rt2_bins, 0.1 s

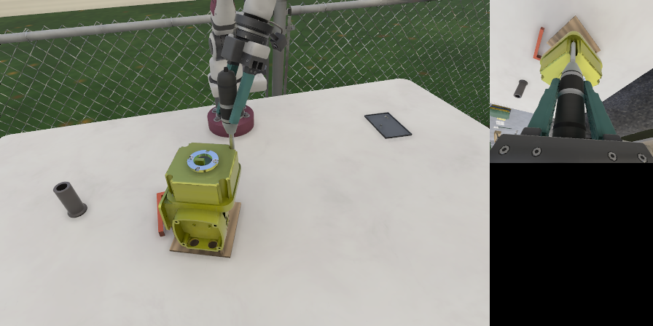R 391 -61 282, 17 -38 -91, 92 40 1, 36. Camera 866 -125 561, -74 15 -65, 22 97 -4

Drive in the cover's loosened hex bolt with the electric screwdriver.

0 128 128 127 128 128 128 255
